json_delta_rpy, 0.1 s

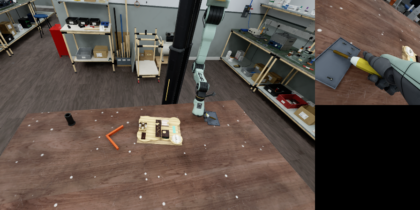R 277 -330 766, -16 36 -92, 41 -82 -40, 0, tips 80 114 95, 28 40 85, 7 38 70, -16 37 60. Base. Camera 408 -1215 1592, -37 64 -68, 82 57 9

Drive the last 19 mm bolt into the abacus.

{"arm": {"position": {"x": 0.8, "y": -0.1, "z": 0.4}}}
